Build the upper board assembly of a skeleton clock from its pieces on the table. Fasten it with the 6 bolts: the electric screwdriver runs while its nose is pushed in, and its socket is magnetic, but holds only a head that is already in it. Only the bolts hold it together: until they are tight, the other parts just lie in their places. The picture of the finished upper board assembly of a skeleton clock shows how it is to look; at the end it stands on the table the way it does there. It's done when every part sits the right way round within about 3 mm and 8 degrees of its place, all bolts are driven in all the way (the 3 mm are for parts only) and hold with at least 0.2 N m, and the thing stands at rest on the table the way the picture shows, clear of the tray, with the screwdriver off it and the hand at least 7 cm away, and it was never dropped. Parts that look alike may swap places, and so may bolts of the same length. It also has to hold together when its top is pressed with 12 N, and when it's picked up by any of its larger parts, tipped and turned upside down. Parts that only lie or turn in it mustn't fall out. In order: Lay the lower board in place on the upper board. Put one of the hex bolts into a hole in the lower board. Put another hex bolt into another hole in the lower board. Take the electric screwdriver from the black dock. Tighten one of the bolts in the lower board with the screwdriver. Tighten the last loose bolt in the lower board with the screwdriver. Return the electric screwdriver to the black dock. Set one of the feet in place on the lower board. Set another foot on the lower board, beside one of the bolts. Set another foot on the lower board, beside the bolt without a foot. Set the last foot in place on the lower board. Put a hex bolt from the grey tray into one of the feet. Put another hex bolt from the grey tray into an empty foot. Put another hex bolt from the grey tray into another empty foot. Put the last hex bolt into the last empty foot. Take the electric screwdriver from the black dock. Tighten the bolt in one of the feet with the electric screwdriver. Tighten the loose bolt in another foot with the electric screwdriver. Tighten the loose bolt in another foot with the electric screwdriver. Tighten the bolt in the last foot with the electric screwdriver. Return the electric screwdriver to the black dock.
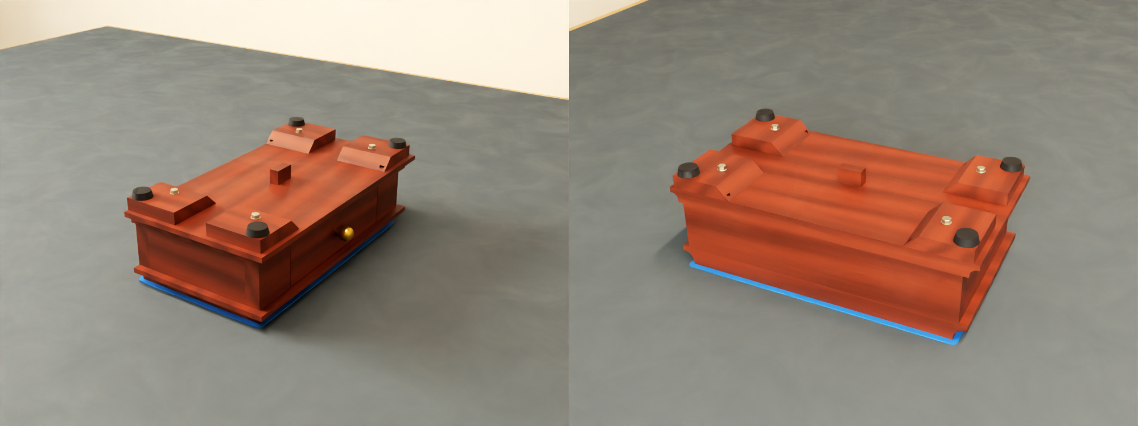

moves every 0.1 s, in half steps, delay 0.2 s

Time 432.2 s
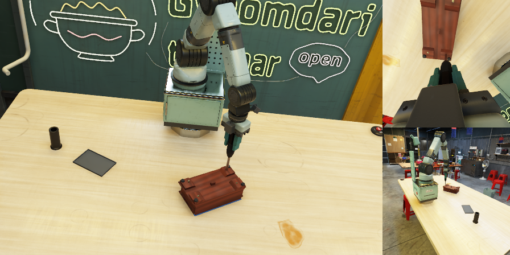C538 R561739535500600501429500570029e534617579

hold
hold
hold
R500508500
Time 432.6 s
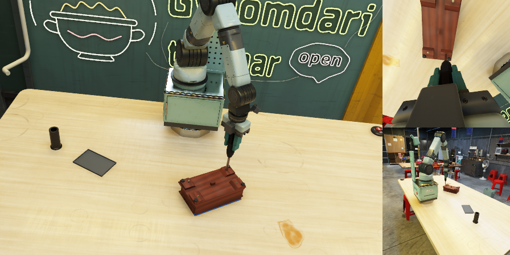C538 R561740535500600501429500570029e534617579

hold
hold
hold
hold
